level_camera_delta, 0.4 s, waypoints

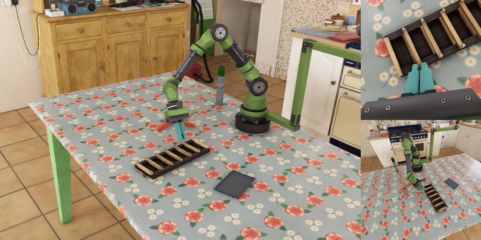R 19 771 1439, 24 86 -45, -88 0 -47, 6. Camera 814, 1 43 90, 100 -2 0

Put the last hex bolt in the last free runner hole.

R501504500500500500494
